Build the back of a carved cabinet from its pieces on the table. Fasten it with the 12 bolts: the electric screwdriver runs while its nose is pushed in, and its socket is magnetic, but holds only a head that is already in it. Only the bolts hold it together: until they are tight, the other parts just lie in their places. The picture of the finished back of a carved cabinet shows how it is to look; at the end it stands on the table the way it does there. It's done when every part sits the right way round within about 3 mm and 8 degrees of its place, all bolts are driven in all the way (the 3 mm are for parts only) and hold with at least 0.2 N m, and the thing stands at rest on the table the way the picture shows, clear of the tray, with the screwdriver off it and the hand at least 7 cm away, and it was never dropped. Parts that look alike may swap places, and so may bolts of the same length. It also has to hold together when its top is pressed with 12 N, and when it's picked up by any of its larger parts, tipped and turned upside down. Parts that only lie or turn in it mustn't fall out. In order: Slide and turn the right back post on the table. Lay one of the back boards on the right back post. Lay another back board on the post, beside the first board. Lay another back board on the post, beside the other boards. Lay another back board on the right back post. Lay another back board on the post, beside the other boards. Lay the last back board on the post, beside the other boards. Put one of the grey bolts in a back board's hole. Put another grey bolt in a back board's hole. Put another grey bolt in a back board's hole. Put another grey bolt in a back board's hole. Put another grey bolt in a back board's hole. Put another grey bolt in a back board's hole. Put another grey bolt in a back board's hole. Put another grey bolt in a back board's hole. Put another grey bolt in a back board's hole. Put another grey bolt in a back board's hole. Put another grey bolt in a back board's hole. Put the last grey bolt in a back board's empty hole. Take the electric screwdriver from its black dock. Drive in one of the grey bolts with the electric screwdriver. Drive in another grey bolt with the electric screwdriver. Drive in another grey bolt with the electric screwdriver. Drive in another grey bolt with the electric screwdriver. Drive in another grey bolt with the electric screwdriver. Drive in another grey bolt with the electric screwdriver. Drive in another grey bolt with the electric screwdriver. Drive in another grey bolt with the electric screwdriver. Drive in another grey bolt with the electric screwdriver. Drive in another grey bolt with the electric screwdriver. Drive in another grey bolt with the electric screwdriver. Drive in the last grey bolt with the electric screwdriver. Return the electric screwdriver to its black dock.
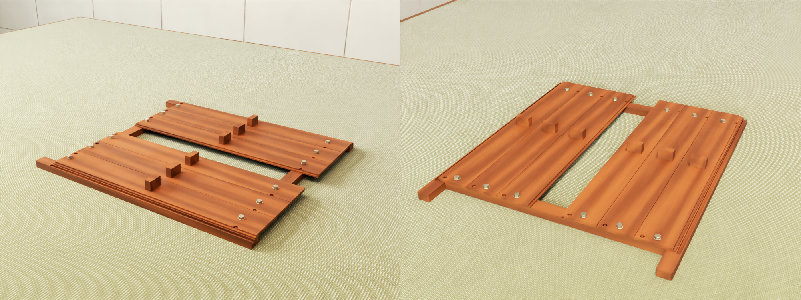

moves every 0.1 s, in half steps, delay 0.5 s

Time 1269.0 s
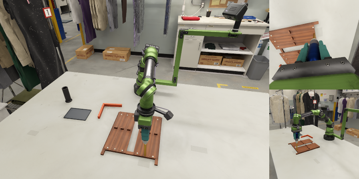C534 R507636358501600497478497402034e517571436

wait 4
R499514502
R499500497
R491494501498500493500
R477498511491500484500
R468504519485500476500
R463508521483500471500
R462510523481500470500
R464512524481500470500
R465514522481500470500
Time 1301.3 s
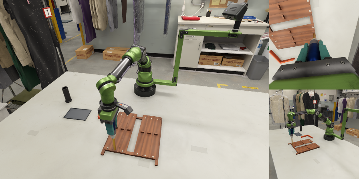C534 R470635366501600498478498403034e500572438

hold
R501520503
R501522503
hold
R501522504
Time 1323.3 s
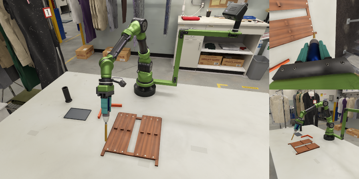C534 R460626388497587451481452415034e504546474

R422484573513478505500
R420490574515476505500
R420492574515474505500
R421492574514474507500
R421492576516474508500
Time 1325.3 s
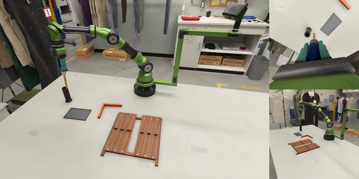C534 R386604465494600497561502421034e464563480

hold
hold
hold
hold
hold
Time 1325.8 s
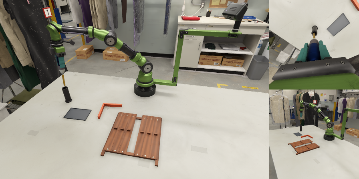C534 R381605472490600499566506425034e461566482

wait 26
R497502497
R494508494501500498500
R493522496501500496500e487518487
R490538499502500494500
R489554496502500494500
R488564498503500492500
R491568497501500492500
R491568497500500494500
R495568496500500494500
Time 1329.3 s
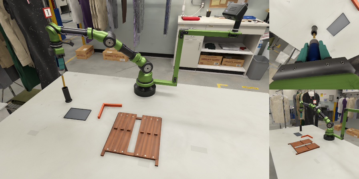C534 R380608472492600499565505424034e459568481

R496562499
R498548499501500498500
R500532500
R500514500
hold
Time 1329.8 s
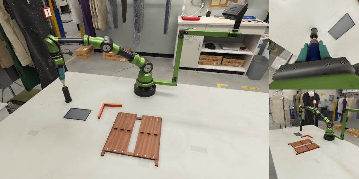C534 R377625471498600501566502425034e454574479

hold
hold
hold
hold
hold
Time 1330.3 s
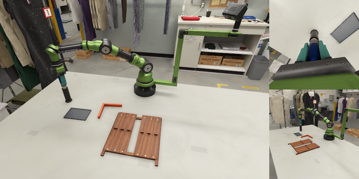C534 R376636471500600502566501425034e453577478

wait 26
R501502496499500497532
hold
hold
hold
hold
hold
R499500502
hold
R500496500
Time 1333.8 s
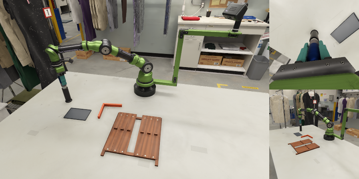C534 R376636471501600502566501425035e453577478

R502482501499500502500
R504462501498500506500
R504436501499500508500
R504418501499500510500
R502416501497500509500
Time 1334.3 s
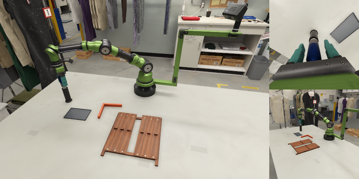C534 R376636470501600501566500425066e453578478

R502428501497500508500
R503448499498500506500
R503464499499500504500
R500484500
R500494500
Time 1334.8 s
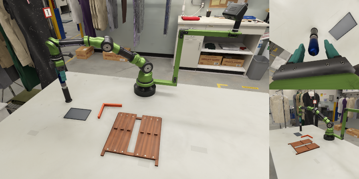C534 R377624471496600500566503425066e456572479

hold
hold
hold
hold
hold
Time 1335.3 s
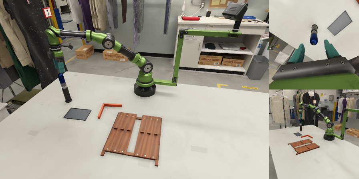C534 R377611471491600498565505425066e458569480

hold
hold
hold
hold
hold
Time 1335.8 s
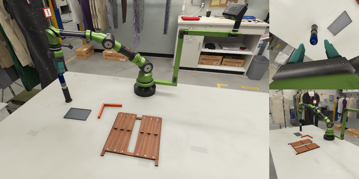C534 R378611471491600498565505425066e458570480

hold
hold
hold
hold
hold
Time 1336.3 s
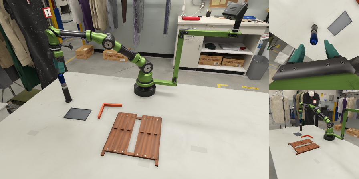C534 R378611471491600498565505425066e458570480

done
